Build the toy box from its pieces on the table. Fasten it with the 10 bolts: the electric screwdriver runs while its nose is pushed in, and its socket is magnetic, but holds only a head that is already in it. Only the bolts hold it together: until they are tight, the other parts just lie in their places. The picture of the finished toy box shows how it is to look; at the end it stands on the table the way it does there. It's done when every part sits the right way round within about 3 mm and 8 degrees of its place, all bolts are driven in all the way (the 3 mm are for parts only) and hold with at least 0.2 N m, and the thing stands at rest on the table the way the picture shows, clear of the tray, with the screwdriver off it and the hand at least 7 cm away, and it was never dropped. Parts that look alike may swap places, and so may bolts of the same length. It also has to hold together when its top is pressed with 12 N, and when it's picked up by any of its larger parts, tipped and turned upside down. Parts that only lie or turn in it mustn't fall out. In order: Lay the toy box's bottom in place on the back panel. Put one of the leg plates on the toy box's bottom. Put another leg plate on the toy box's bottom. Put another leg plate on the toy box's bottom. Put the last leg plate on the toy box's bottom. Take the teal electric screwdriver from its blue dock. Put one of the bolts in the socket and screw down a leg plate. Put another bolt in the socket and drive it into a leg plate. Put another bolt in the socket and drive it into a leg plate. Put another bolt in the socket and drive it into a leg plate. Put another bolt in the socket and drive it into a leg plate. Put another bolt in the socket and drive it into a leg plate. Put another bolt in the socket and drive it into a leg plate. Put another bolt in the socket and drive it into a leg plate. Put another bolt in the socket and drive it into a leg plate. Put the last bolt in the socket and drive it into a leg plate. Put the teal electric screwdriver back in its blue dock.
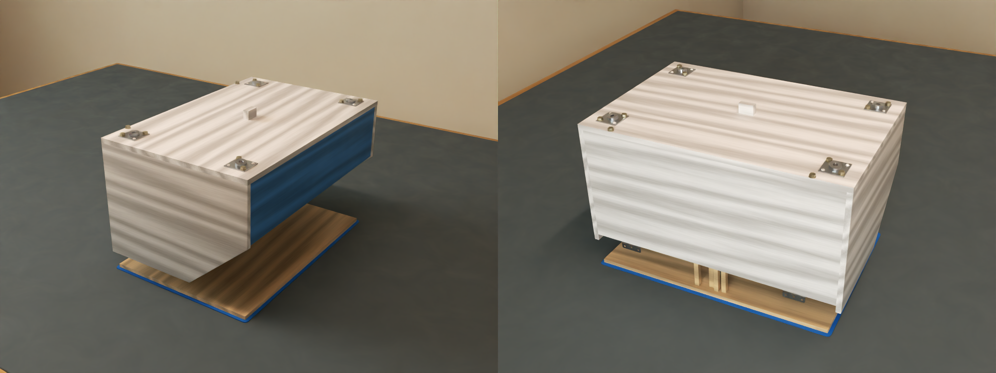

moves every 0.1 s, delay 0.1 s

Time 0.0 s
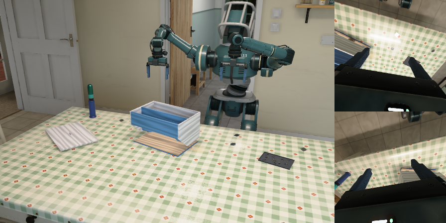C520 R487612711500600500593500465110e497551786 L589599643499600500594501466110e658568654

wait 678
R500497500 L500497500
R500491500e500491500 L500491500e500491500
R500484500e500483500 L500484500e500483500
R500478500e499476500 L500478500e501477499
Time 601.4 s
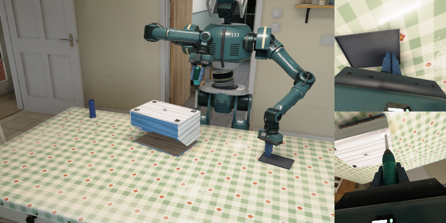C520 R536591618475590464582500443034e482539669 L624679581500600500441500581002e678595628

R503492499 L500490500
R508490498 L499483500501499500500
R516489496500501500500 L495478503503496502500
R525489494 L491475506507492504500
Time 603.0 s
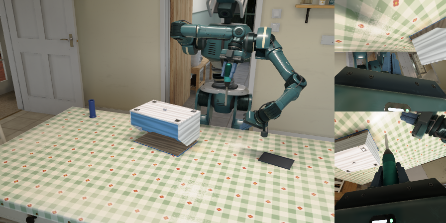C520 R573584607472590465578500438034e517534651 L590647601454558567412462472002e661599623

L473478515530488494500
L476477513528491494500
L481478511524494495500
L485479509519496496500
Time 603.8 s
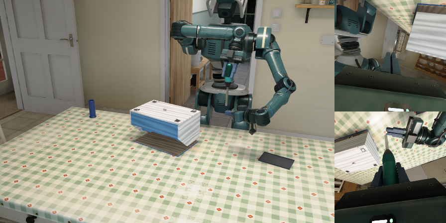C520 R573584608472590465578500438034e517534651 L575631610444518581418500443002e652603623

hold
hold
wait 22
L500499500500499500500
L500498501500495500500
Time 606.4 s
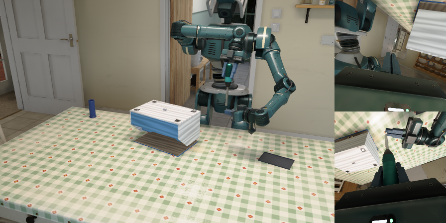C520 R573584608472590465578500438034e517534651 L575630610444517581418501443002e652603623

L500496501500491500500
L500495501500489500500
L500494501500489500500
L500494500500491500500
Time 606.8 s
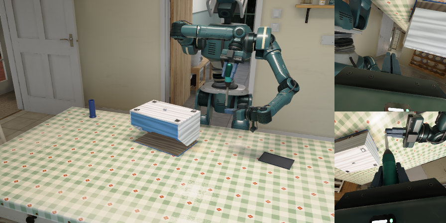C520 R573584608472590465578500438034e517534651 L575629611434517573426501433002e661605627

L500495500
L499496500
L499498500
hold
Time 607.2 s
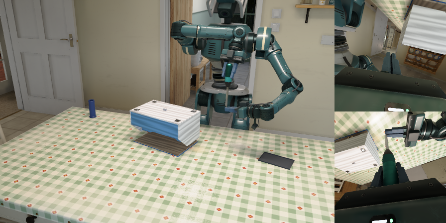C520 R573584607472590465578500438034e517534651 L575627611430517569430501428002e663605628

L501499500
L501499501
L500499501
L499499500
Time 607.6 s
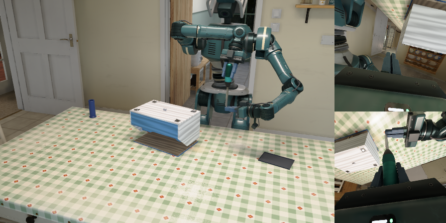C520 R573584608472590465578500438034e517534651 L575626611430517569430501428002e664604628

L499498500
L500498500
L500500500
hold
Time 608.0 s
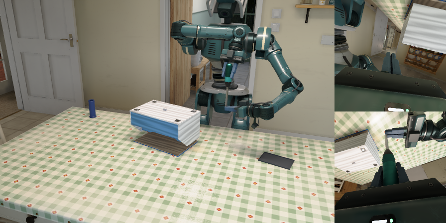C520 R573584608472590465578500438034e517534651 L575626611430517569430501429002e664604628

hold
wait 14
L500500500500500500514
L500500500500500500509
hold
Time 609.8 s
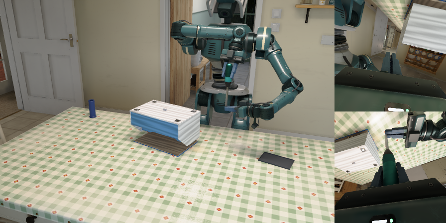C520 R573584608472590465578500438034e517534651 L575626610430517569430501429013e663604628

hold
L501500500
L502500498
R499498501 L505499496
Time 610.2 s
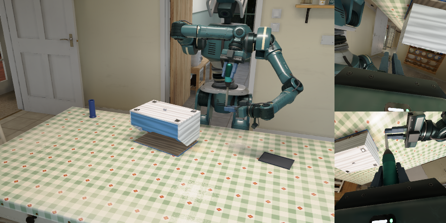C520 R573584608472590465578500438034e517534651 L575626610430517569430501429011e663604628

R498496501 L508498492
R494494503 L512497489
R488494505 L515496486
R477494507 L516496485500500500540
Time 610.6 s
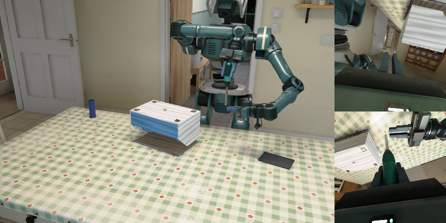C520 R571583608472590465578500438034e514533652 L579625607430517569430501428011e664602626

R466496509 L515496485500500500540
R458498510 L512497488500500500540
R453499510501501500500 L507498493500500500537
R452501509 L504499497
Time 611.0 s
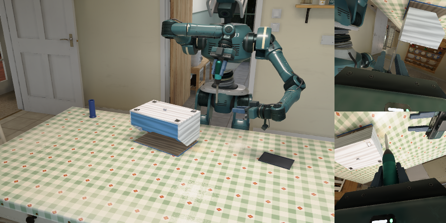C520 R556581612473590465578500438034e498533658 L585624601430517569430501428036e664600625

R454503510
R461506509
R468509507 L500500500
R475512505
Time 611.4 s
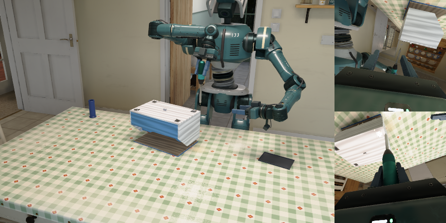C520 R537584616472590466578500437034e484536668 L586624600430517569430501428060e665600625

R481514504
R488513503
R494510502
R498505501
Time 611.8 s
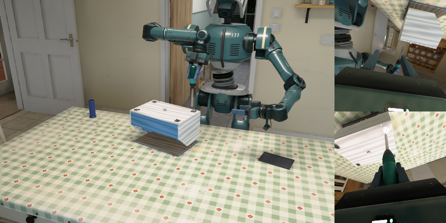C520 R530590617472590466578500437034e479540671 L586624600430517569430501428060e665600625

hold
hold
hold
hold
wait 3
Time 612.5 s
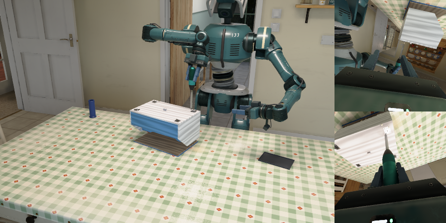C520 R530590617472590466578500437034e479540671 L586624600430517569430501428060e665600625

hold
hold
hold
hold
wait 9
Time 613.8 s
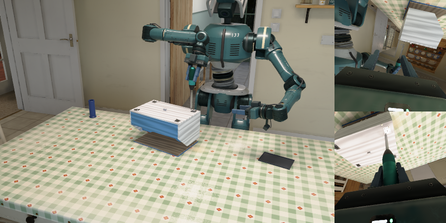C520 R530590617472590466578500437034e479540671 L586624600430517569430501428060e665600625

hold
hold
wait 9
R500501500
R500502499
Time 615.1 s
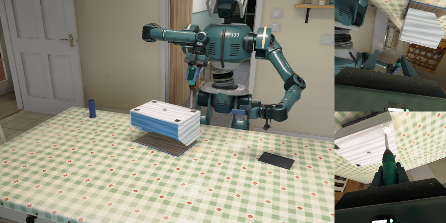C520 R530590617472590466578500437034e479540671 L586624600430517569430501428060e665600625

R500503499
R500502500
R500501501
R500501501
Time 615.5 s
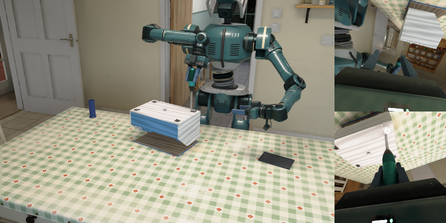C520 R530592617472590466578500437034e479541671 L586624600430517569430501428060e665600625

hold
R501500500
R501500500
R500500500
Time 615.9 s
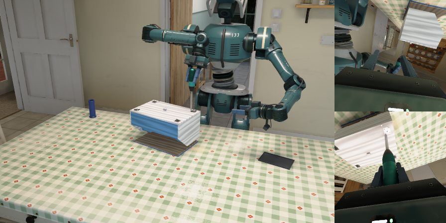C520 R530592617472590466578500437034e479541671 L586624600430517569430501428060e665600625

R500501500
R500502500
R500503500
R500503500
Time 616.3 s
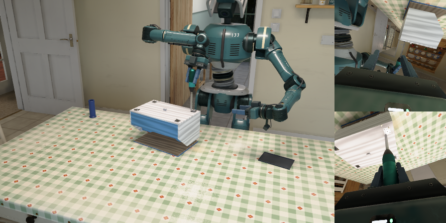C520 R530593617472590466578500437034e479541671 L586624600430517569430501428060e665600625

R500502500
R500499500
hold
hold
hold
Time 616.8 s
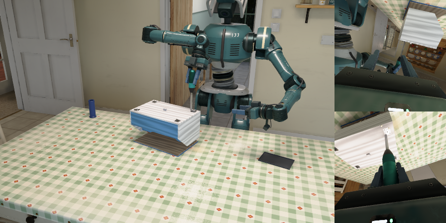C520 R530594617472590466578500437034e479542671 L586624600430517569430501428060e665600625

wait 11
R500500500499500500500
R500503500
R500505500
R500506500
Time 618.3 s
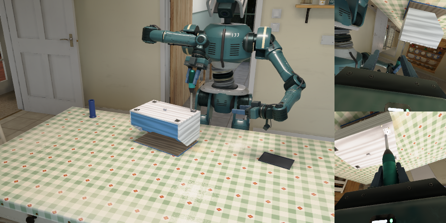C520 R530594617472590465578500437034e479542671 L586624600430517569430501428060e665600625

R500506500
hold
R499505500
R499505499
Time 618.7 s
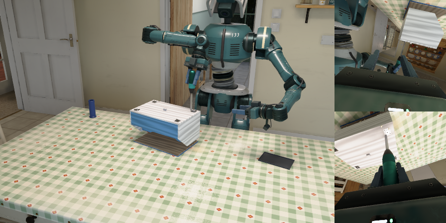C520 R530595617472590465578500437034e479542671 L586624600430517569430501428060e664600625

R500505499
hold
R500505500
hold
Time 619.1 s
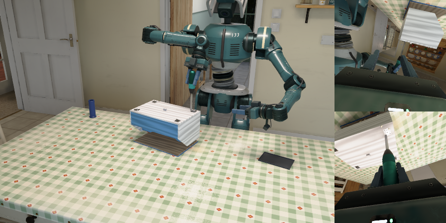C520 R530595617472590465578500437034e479542671 L586624600430517569430501428060e664600625

hold
R500505499
hold
R500505499
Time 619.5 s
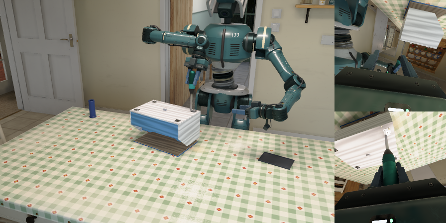C520 R530595617472590465578500437034e479542671 L586624600430517569430501428060e664600625

R499505499
hold
R499505499
R500505499
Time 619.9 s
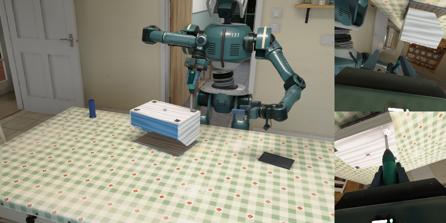C520 R530595617472590466578500437034e479543671 L586624600430517569430501428060e665600625

hold
R500505499
hold
hold
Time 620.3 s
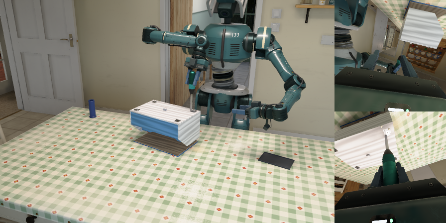C520 R530596617472590466578500437034e479543671 L586624600430517569430501428060e665600625

R499505499
hold
hold
hold
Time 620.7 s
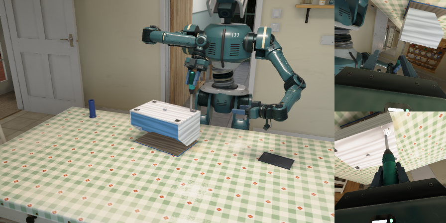C520 R530596617472590466578500437034e479543671 L586624600430517569430501428060e665600625

hold
R500505500
hold
R500505499
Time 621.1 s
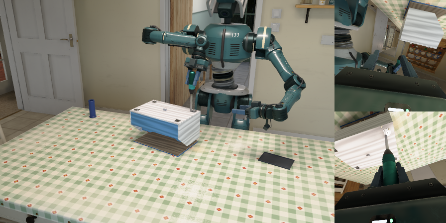C520 R530596617472590465578500437034e479543671 L586624600430517569430501428060e665600625

hold
hold
R499505499
hold
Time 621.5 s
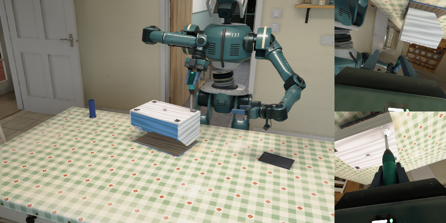C520 R530596617472590466578500437034e479543671 L586624600430517569430501428060e665600625

R500505499
hold
R500505499
hold
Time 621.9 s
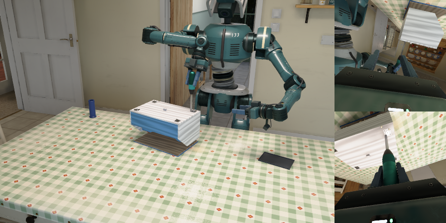C520 R530596617472590466578500437034e479543671 L586624600430517569430501428060e665600625

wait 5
R500502499
R500500499
R500499499
R500497499
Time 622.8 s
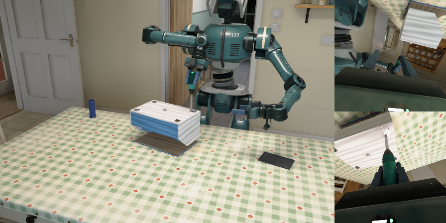C520 R530595617472590466578500437034e479542671 L586624600430517569430501428060e665600625

R499494500
R500490500
R500487500
R501491501
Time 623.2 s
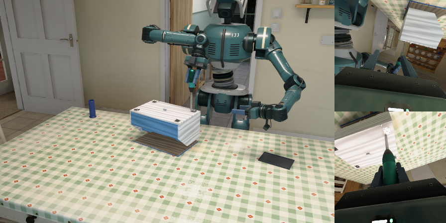C520 R530592617472589465578500437034e479541671 L586623600430517569430501428060e665600625

R500494500
R500496500
R500497500
hold
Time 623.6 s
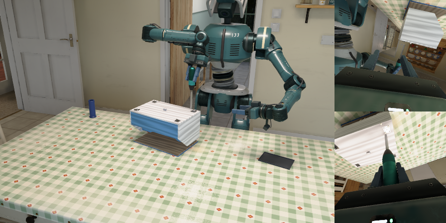C520 R529590617472590465578500437034e479540671 L586624600430517569430501428060e665600625

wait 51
R500497501
R500494501
R495489504500502499500
R488485508501505499500
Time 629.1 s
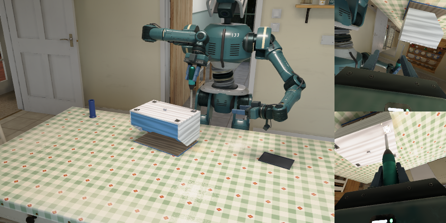C520 R529589617472590465578500437034e478539672 L586624600430517569430501428060e665600625

R479482514501507498500
R470482520501510498500
R463484525501512498500
R461488527501513497500
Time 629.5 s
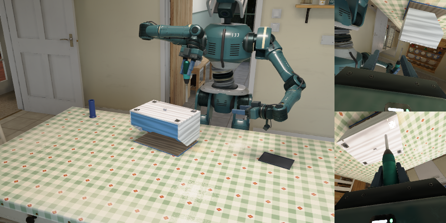C520 R519582624471591470570498428034e471538683 L586624600430517569430501428060e665600625

R459492529502513497500
R457494529502513498500
R456498529502513498500
R457502528501513498500e485508544
